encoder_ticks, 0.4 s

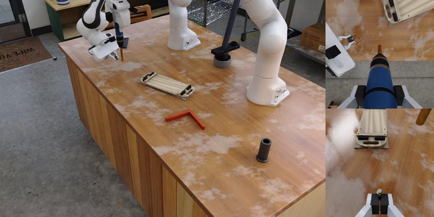R joints -18 33 13 117 43 71 32, 550 -277 92, -33 76 -55, 92 39 -1, 2. L joints 52 34 -8 72 5 74 43, 564 -161 314, 0 1 -100, 0 100 1, 37. Camera 1173 1180 917, -43 -67 -60, -84 55 -2
1839,2422,2199,3384,2535,2850,2411,2,2636,2440,1955,2865,2105,2894,2543,37

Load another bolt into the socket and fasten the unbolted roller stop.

1796,2522,2283,3359,2752,2917,2374,0,2636,2440,1956,2862,2105,2897,2543,0
